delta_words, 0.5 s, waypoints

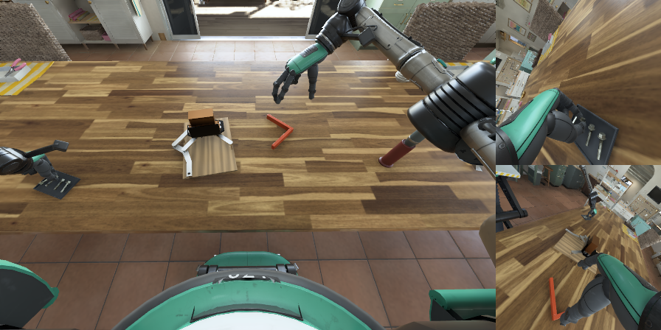R 147 318 461, -1 99 -11, -98 -3 -19, 96, tips 15 -10 124, 23 103 125, 7 104 125, -10 40 66, -21 39 60. L -647 484 268, -19 97 -15, 64 0 -77, 0, tips 15 -36 124, 16 -58 125, 7 -45 63, -10 -43 56, -22 -42 51. Base. Head -1 49. Camera 507, 0 84 54, 100 0 0

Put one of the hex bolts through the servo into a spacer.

R right 0 tipaway 1t500499499i500503500m500500500r500500499l500500500 L right 29 up 14 away 51 tipaway 0 close 1t502492498i502508497m500501500r500500500l501501501 B500500500
